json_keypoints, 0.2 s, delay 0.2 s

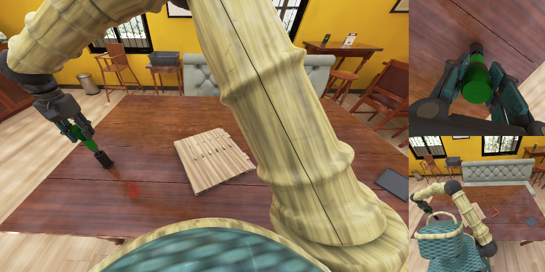R 589 359 203, 0 0 -100, -6 100 0, 36. Base. Camera 131 -16 549, 71 -14 -69, -20 -98 0
{"arm": {"points": [589.2, 359.0, 322.6, 591.0, 331.4, 202.5, 587.7, 387.1, 202.7]}, "base": [0.0, 0.0, 0.000]}

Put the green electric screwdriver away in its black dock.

{"arm": {"points": [590.2, 358.0, 319.4, 590.9, 348.6, 199.4, 589.7, 368.6, 199.5]}}
